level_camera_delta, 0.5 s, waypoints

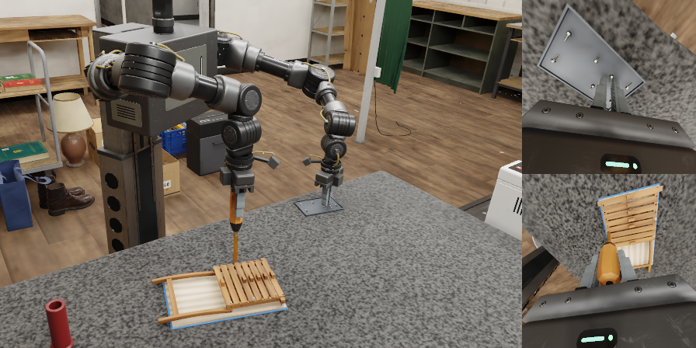R -30 625 1059, -2 100 -2, 32 -1 -95, 31. L 268 814 1458, -1 100 0, 62 0 79, 9. Base. Camera 829, 2 44 90, 100 -5 0

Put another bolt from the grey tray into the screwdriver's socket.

R501499498500500500469 L500500500500500500501 B500500500
